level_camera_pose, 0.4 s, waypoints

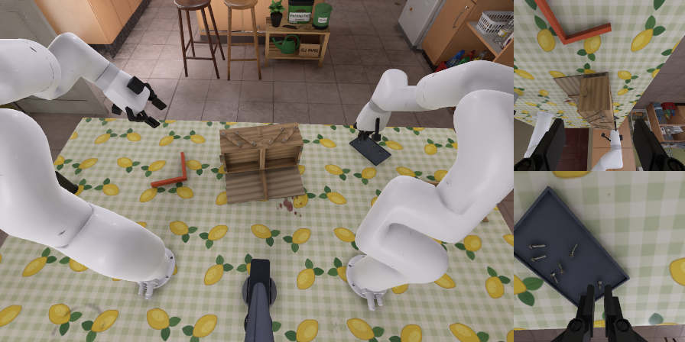R 443 736 671, 1 100 0, -100 1 10, 11. L -326 540 582, 57 82 -2, 4 0 100, 75. Camera 796, 0 83 55, 100 0 0
R611684418501600500400501510011 L419635396557582498504500600075

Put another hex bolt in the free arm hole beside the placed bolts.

R610692416501600500400501510011
